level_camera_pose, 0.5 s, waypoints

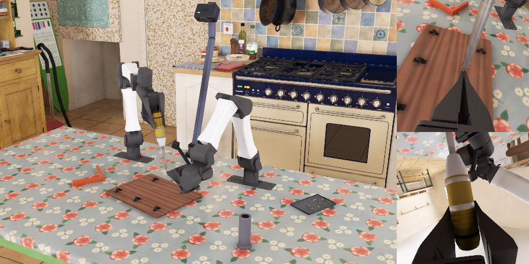R -151 553 1726, 40 34 -85, 92 -8 39, 36. L -117 734 1698, -65 50 57, 65 -1 76, 1. Camera 1600, 0 32 95, 100 1 0
R462638682540534415592492539036 L471683674435550557565499576001

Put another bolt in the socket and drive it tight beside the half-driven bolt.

R462638682540534415592492539026 L471683675434548557565499576000
